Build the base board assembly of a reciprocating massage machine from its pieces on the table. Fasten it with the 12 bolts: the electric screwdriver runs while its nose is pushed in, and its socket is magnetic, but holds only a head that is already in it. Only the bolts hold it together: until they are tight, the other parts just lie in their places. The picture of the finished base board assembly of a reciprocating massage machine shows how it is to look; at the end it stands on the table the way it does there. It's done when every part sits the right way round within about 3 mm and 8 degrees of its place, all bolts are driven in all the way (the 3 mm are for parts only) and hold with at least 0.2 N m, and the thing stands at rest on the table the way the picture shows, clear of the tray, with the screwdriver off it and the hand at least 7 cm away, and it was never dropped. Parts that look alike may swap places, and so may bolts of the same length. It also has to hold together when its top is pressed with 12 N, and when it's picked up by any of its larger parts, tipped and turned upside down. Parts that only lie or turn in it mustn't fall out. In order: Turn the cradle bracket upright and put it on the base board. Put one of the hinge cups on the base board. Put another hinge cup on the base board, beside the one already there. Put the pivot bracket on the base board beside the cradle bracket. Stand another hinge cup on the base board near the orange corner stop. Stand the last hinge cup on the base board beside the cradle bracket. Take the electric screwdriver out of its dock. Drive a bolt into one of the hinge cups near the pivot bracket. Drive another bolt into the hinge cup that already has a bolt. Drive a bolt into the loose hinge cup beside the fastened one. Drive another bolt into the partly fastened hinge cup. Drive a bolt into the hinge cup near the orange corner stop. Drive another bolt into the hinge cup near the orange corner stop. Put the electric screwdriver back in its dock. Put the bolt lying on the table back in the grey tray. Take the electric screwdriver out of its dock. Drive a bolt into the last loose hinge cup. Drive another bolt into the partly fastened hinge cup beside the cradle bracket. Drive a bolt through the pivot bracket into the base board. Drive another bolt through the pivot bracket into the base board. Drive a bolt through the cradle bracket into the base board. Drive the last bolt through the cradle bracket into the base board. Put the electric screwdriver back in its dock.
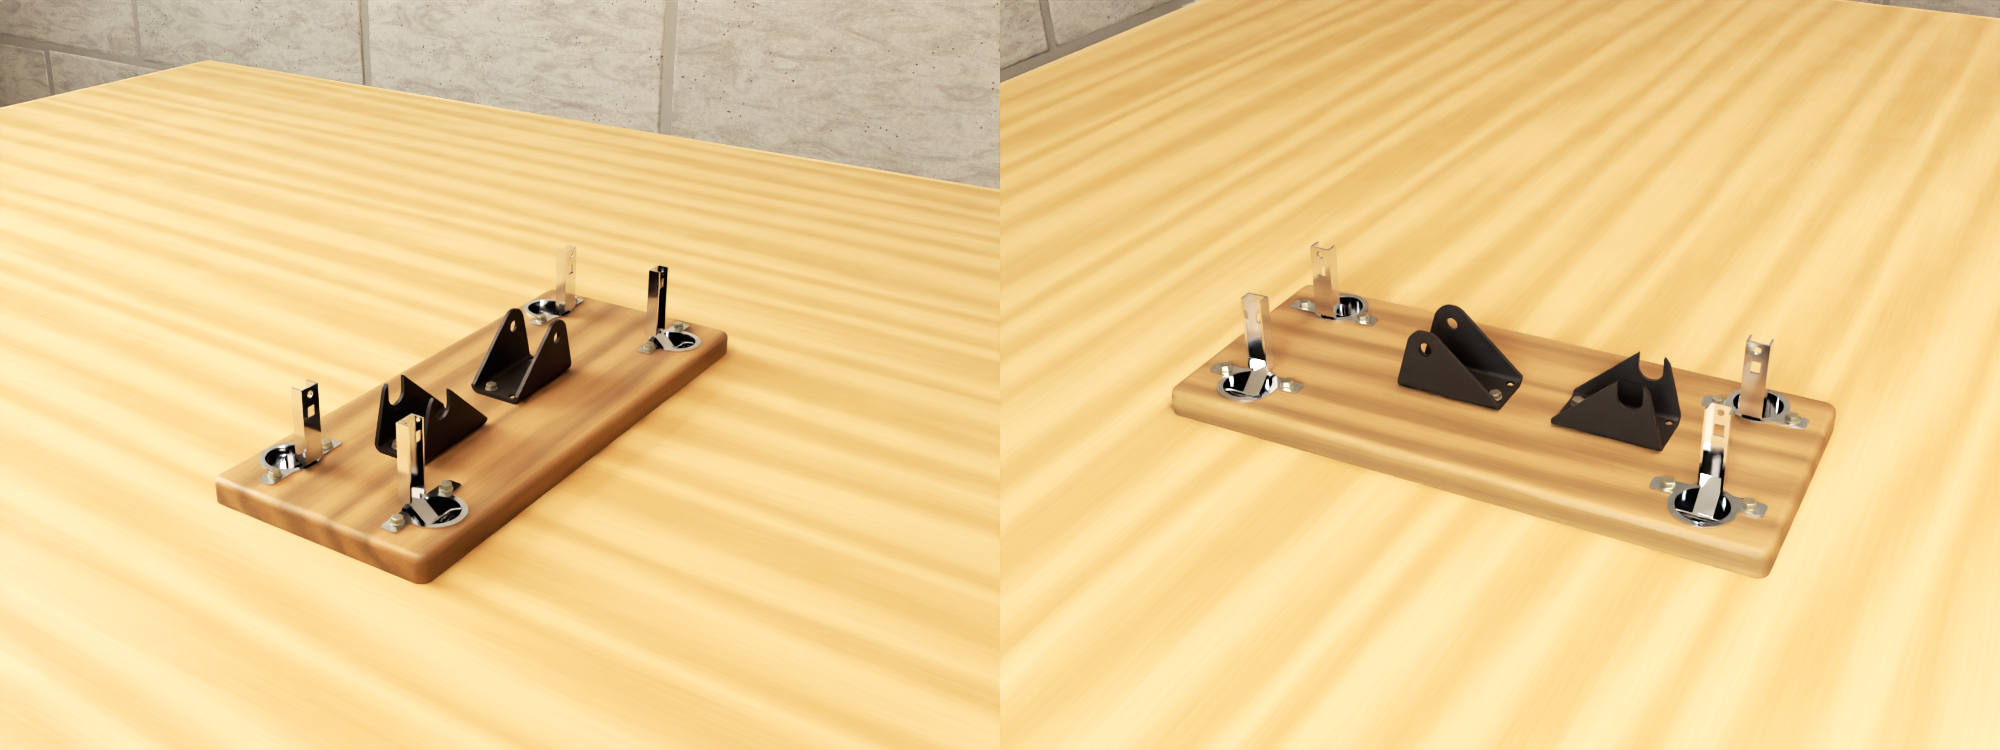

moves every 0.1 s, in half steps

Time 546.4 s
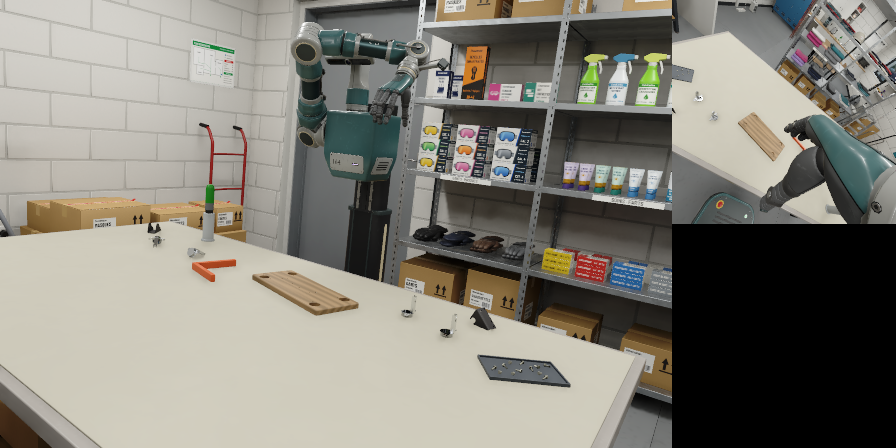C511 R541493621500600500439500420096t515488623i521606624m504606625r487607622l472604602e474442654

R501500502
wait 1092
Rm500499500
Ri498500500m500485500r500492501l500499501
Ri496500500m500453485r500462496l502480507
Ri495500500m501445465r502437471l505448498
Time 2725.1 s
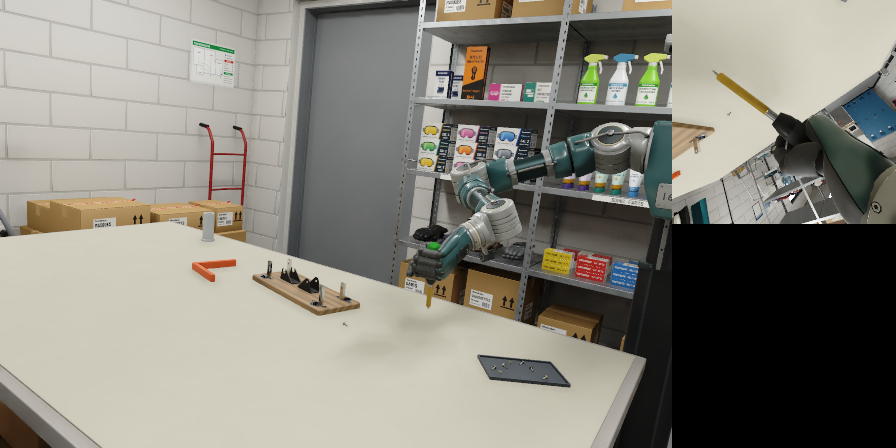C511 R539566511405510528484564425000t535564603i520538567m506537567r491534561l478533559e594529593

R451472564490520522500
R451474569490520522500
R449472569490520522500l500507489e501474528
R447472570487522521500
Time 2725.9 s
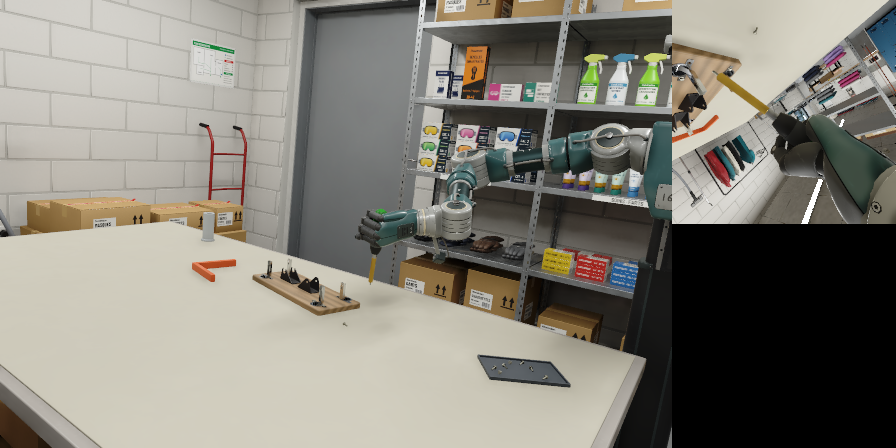C511 R516555544420489559442536427000t535564603i520538567m506537567r491534561l478532558e596521604

R456492566485522517500
R468504553488518514500
R484522535491514510500i500509489
R500538520492510508500
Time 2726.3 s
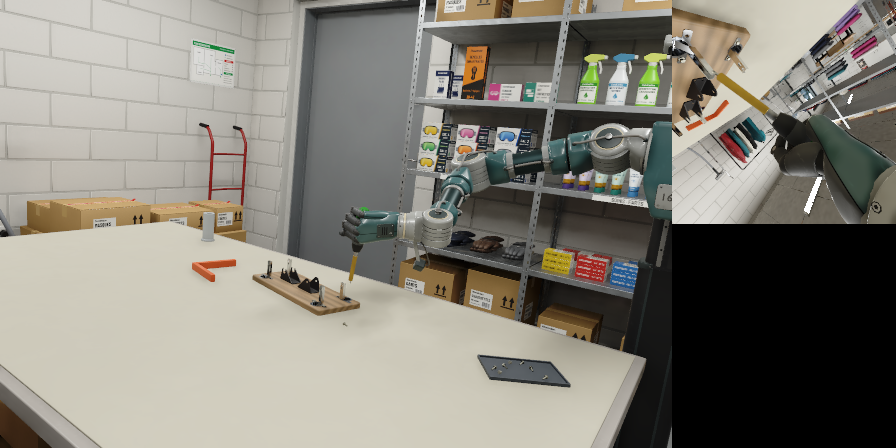C511 R510557554429487569430525433000t535564603i520538567m506537567r491534561l478532558e596523604

R508544509493508505500
R509538507495506504500m499507493
R508528503496504502500
R505514502
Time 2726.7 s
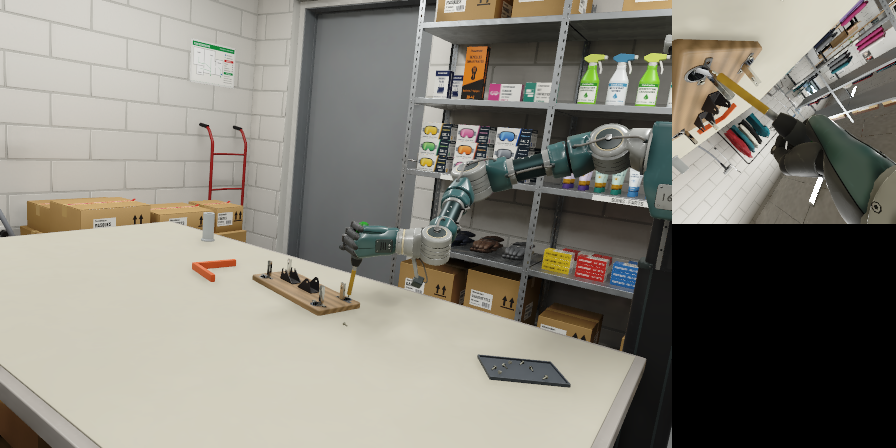C511 R511566556432488573427520435000t535564603i520538567m505537567r491534561l478532558e597528601

R503502501
R503498501
R504498500498500501500i501508489
hold
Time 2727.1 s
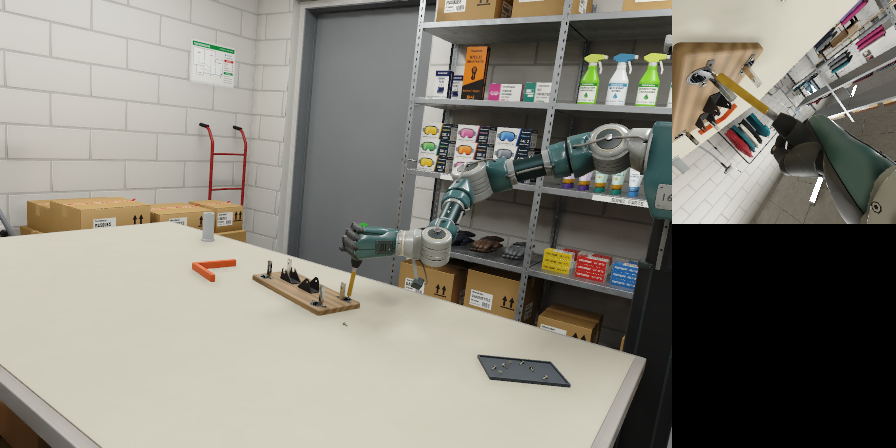C511 R511566556433488573426520435000t535564603i520538567m505537567r491534561l478532558e597529601

R502496499
hold
Rl501508491
Rr498511496
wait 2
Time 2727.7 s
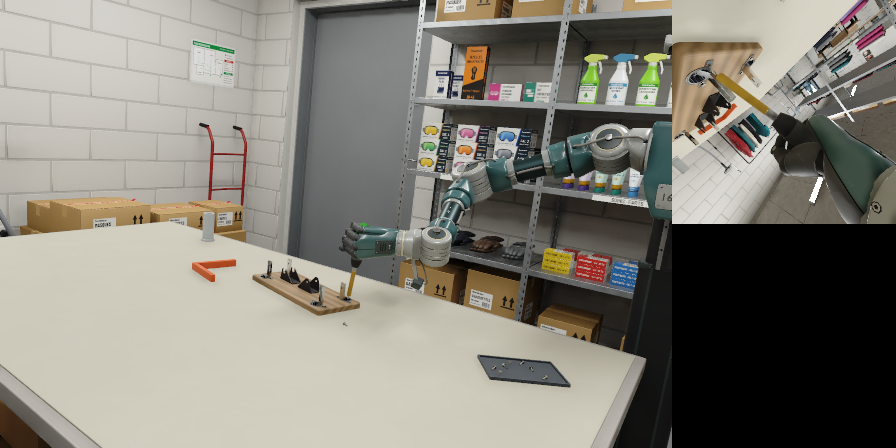C511 R511566556433488573426520435000t535564603i520538567m505537567r490534562l478533559e597529601

hold
Rm500508493
Rr499511495l500507490
hold
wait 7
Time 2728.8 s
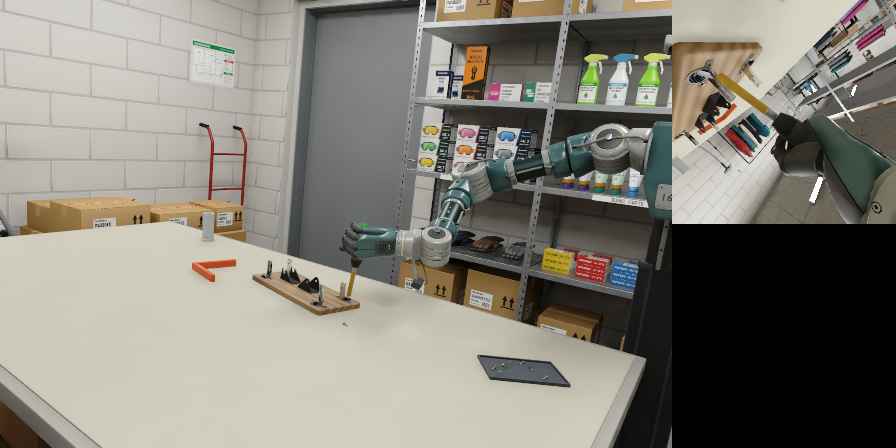C511 R511566556433488573426520435000t535564603i520538567m505537567r491534561l478533559e597529601

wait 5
Rl500507490
hold
hold
hold
Rm500507493
hold
Rr499510494
hold
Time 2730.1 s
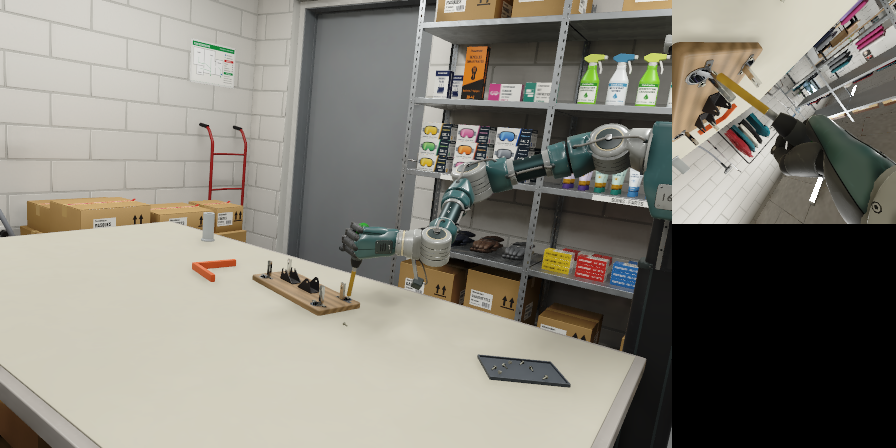C511 R511566556433488573426520435000t535564603i520538567m506537567r491534561l478533559e597529601

hold
Ri501509490
hold
hold
Rr498511495
hold
hold
hold
Ri501508489
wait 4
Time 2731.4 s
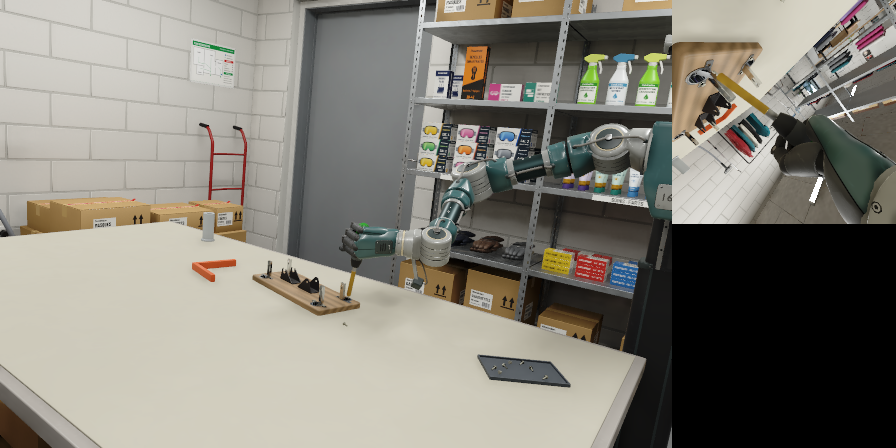C511 R511566556433488573426520435000t535564602i520538567m506537567r490534561l478533558e597529601

hold
hold
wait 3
Rr499511496
hold
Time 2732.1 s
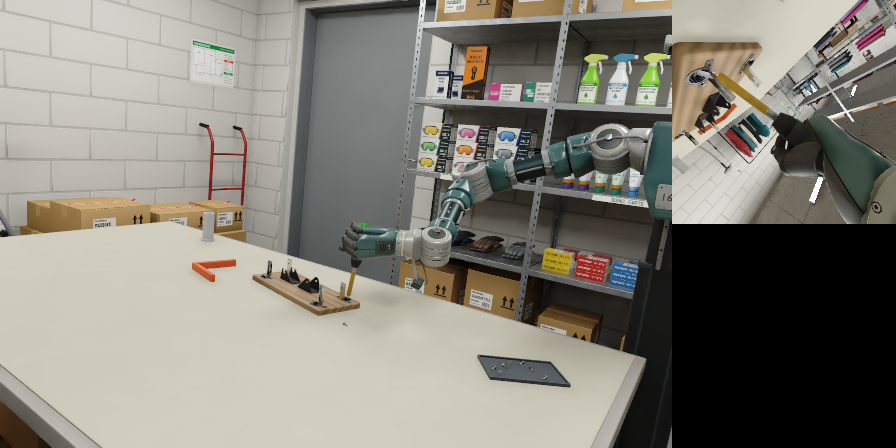C511 R511566556433488573426520435000t535564602i520538567m506537567r491534561l478533558e597529601

hold
hold
Rr499511495
hold
Ri500508489
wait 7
Rr498511495
hold
hold
Ri501508488
hold
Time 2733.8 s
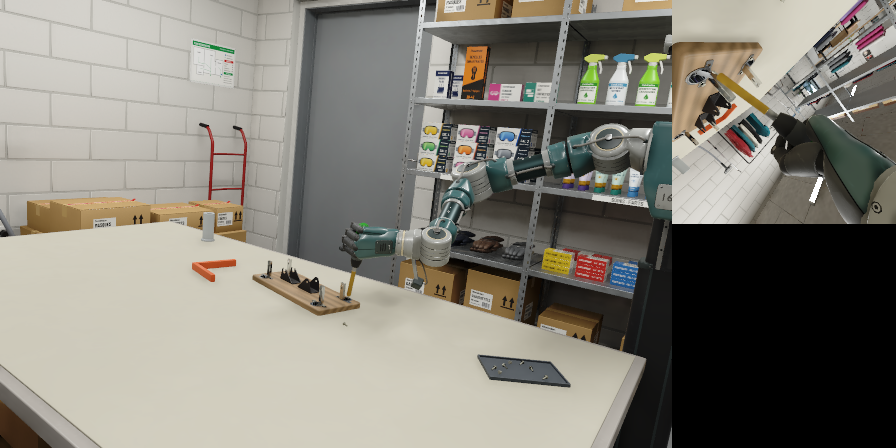C511 R511566556433488573426520435000t535564602i520538567m506537567r490534561l478533558e597529601

hold
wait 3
Rl501507490
hold
hold
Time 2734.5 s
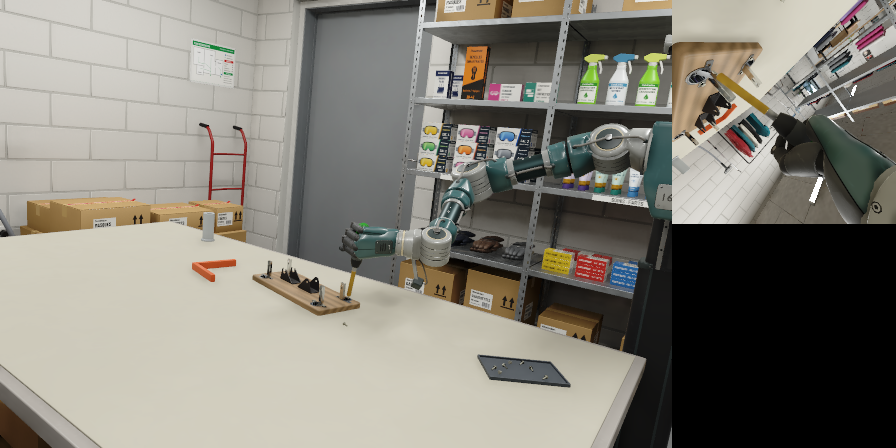C511 R511566556433488573426520435000t535564602i520538567m506537567r490534561l478533558e597529601

hold
hold
hold
hold
Rm499508494
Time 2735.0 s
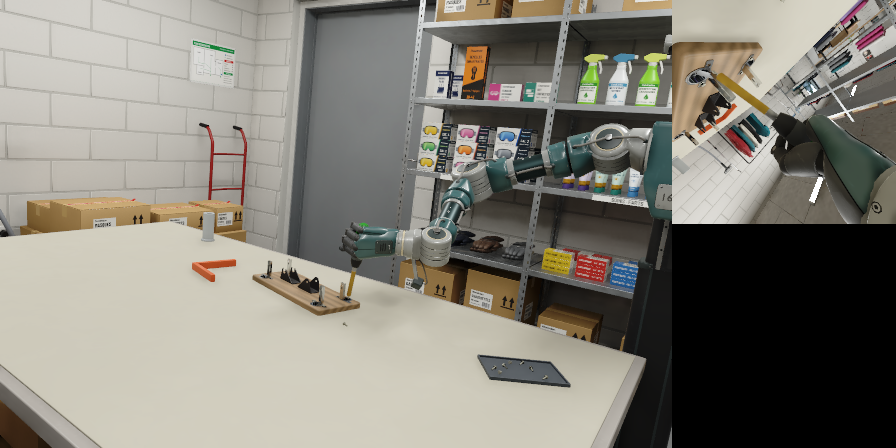C511 R511566556433488573426520435000t535564602i520538567m506537567r490534561l478533558e597529601

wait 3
Rm500507493
Rl500507490
hold
hold
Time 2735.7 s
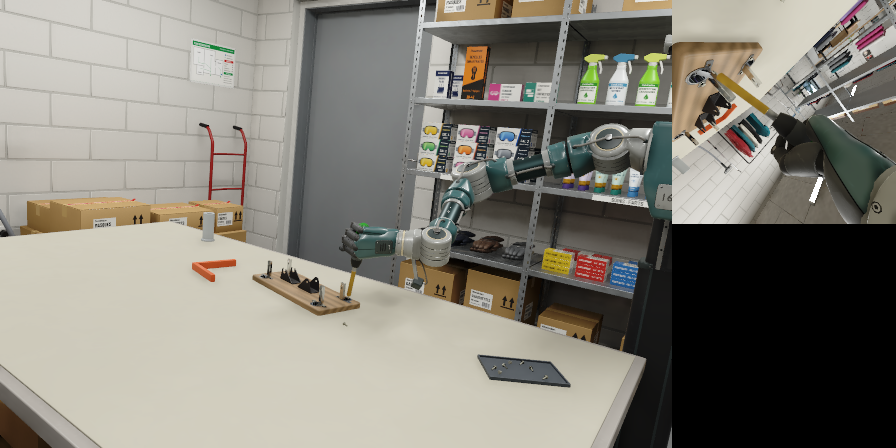C511 R511566556433488573426520435000t535564602i520538567m505537567r490534561l478533558e597529601

hold
Rr499510494
hold
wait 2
R504500500r499511495
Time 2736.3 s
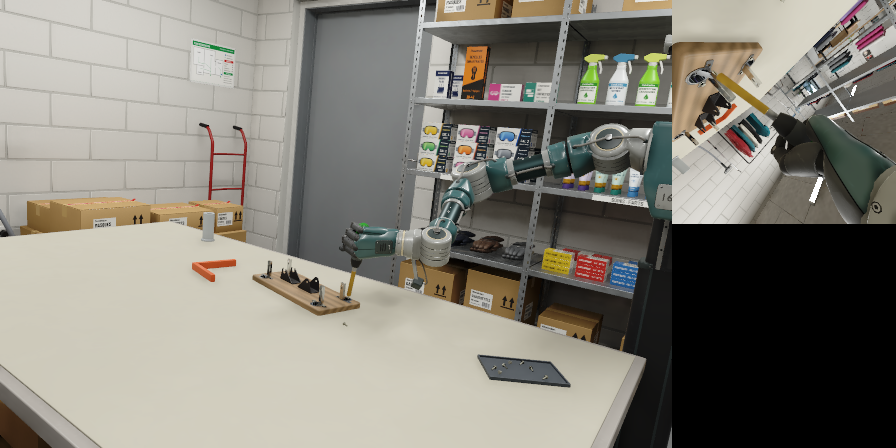C511 R511566556433488573426520435000t535564602i520538567m505537567r491534561l478533558e597529601

R504504500
R504506498
R504504498
R504502498
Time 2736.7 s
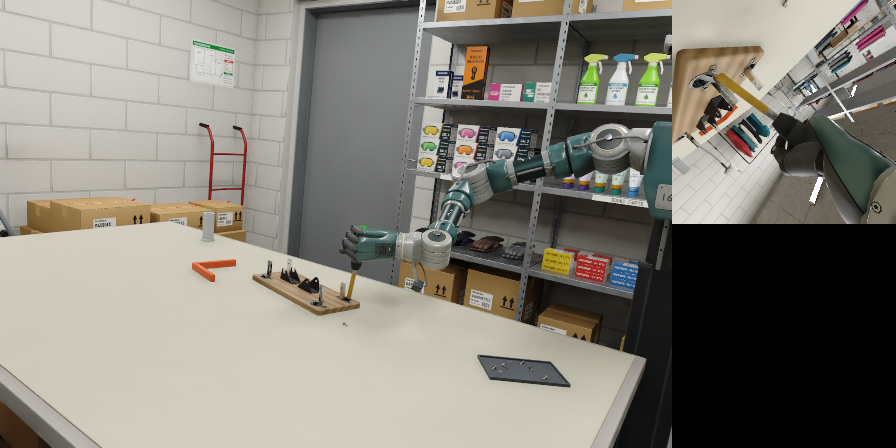C511 R511568556433488573426520435000t535564602i520538567m505537567r491534561l478533558e597530600

R504502500i500508489
hold
R504498498
Rr498511496
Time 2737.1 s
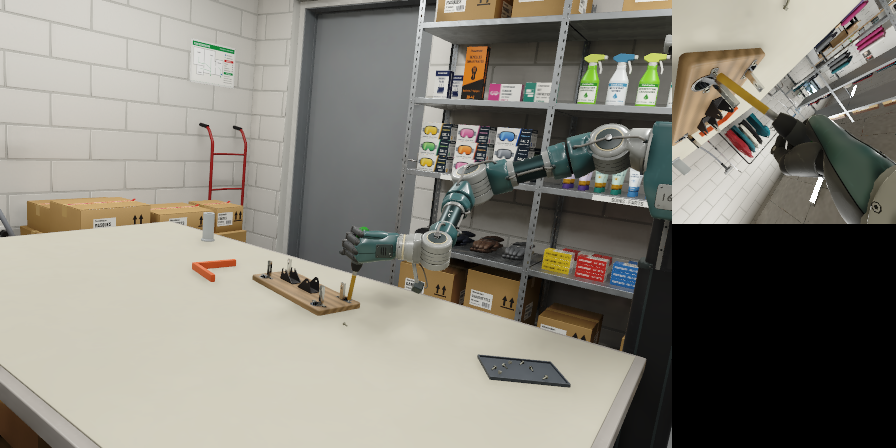C511 R511568555433488573426520435000t535564602i520538567m505537567r491534561l478533558e597530600

R503496501497500499500
R502496504496500500500
R502496506496500500500
R502498506495500498500i501508489
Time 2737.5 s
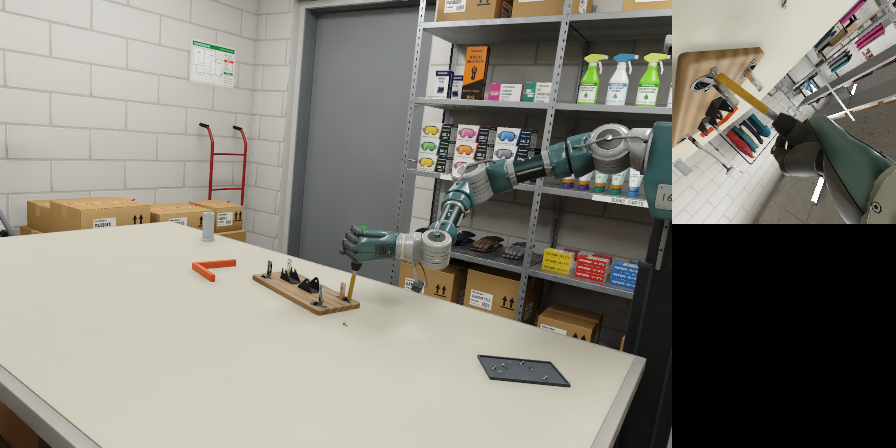C511 R511568556433489573427519435000t535564602i520538567m505537567r490534561l478533558e597530600

R501498506495500498500
R501498506495500498500m500507493
R502498506495500498500
R503498507495500498500
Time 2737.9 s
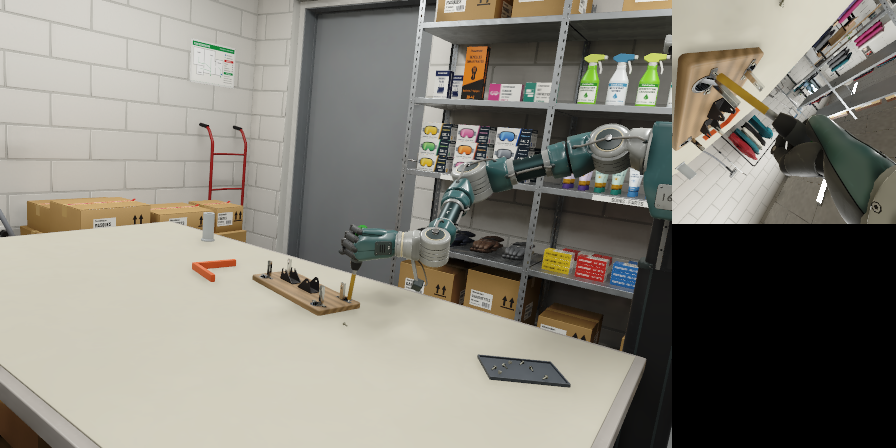C511 R511569557432493573427518434000t535564602i520538567m506537567r490534561l478533558e598529602

R501498508493500499500e498492501
R501498506
R502498506496500500500r499511495
R502498506495500498500
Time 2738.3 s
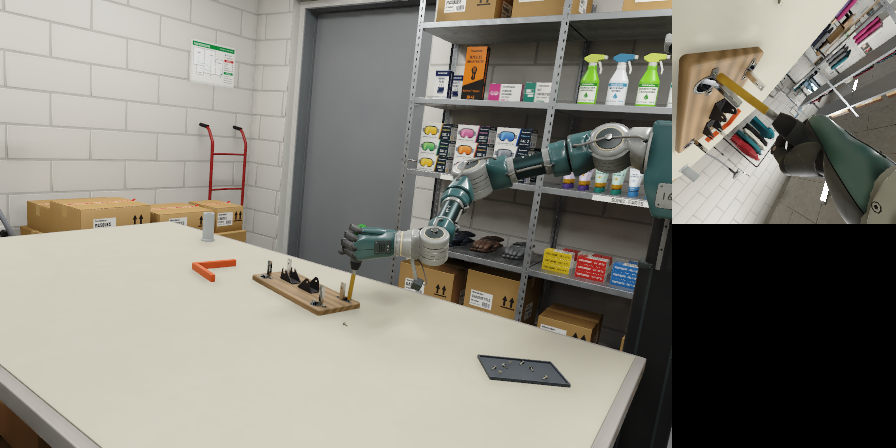C511 R510569559432496573427516434000t535564602i520538567m506537567r491534561l478533558e598527602

R501496506495500498500
R501498506495500498500
R501498506495500498500
R501498506495500498500
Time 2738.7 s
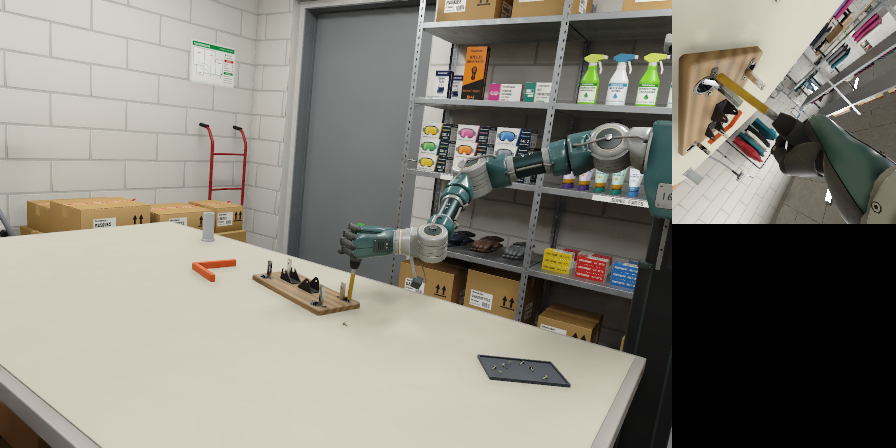C511 R510569560432499574427514433000t535564602i520538567m506537567r491534561l478533558e598526603

R501498506496500500500
R502498506496500500500
R502496506495500498500
R501498506495500498500
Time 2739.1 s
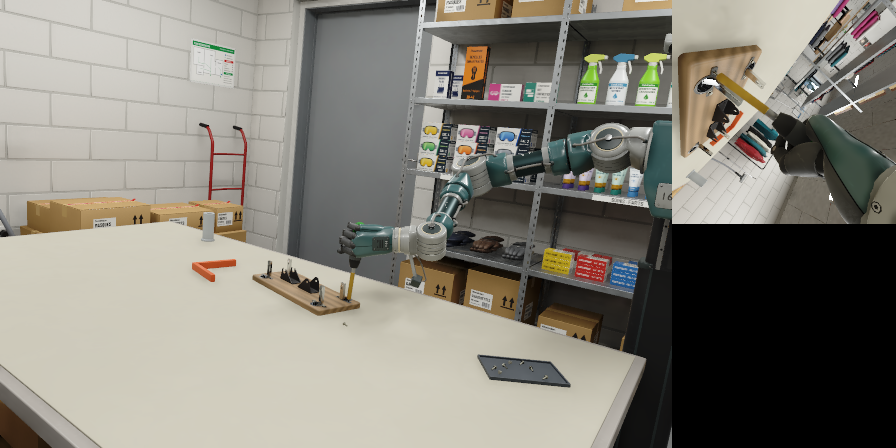C511 R510570561432502574427513433000t535564602i520538567m506537567r491534561l478533558e598525604

R501498506495500498500
R502500506495500498500
R502498504495500498500l500508491
R502498504496500500500
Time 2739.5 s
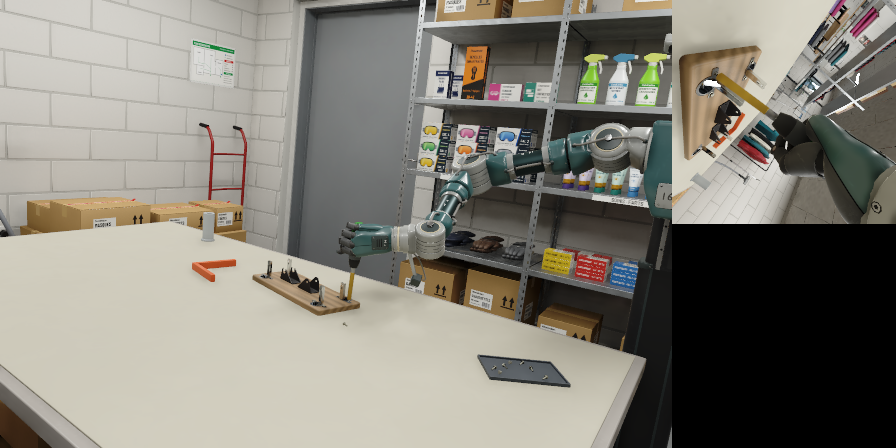C511 R509570562432505573427512432000t535564602i520538567m506537567r491534561l478533558e598524605

R501498506496500500500
R501498506495500498500
R501498506495500498500
R502498506495500498500r498510495
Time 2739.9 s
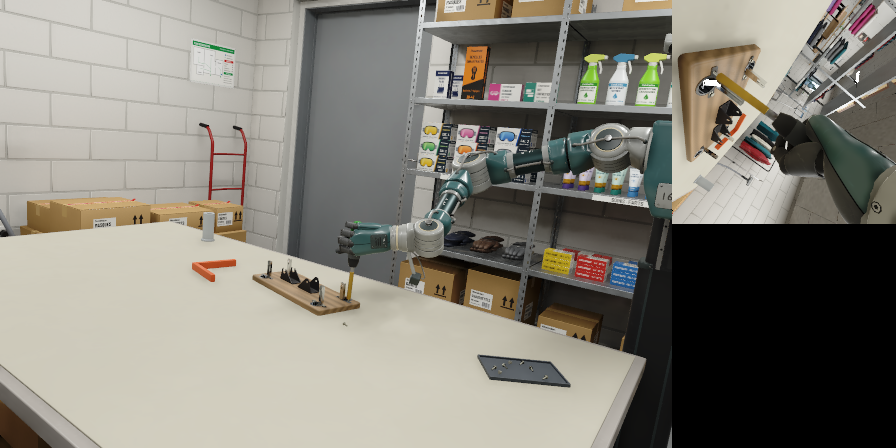C511 R509571563432508573428510432000t535564602i520538567m506537567r491534561l478533559e598523606

R502498504
R502498504497500499500
R503498501m499507493
Rl500507490
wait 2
